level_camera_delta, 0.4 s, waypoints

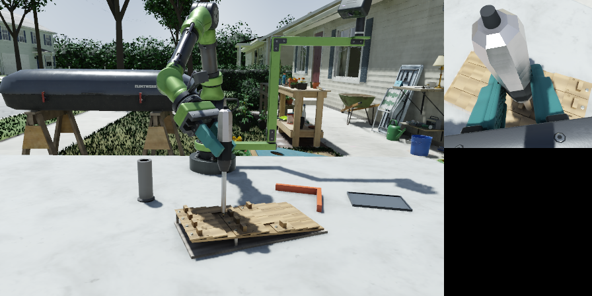R 5 169 693, 60 61 -52, -65 -1 -76, 30. Camera 359, 0 24 97, 100 -1 0

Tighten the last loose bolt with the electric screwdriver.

R500505500500500500470
